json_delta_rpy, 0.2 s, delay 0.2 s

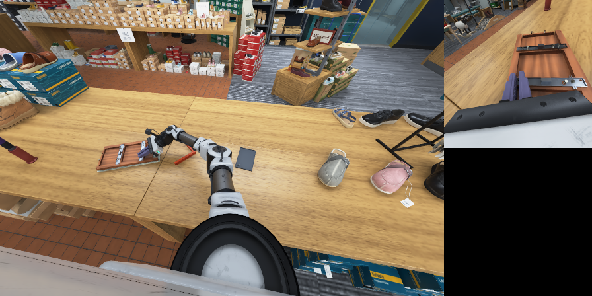R 663 526 49, -48 77 -41, 84 55 5, 6. Base. Head 9 50. Camera 246 12 691, 64 10 -77, 16 -99 0

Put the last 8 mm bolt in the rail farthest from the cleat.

{"arm": {"position": {"x": 0.0, "y": -0.1, "z": -1.5}, "grip": 0.00}}
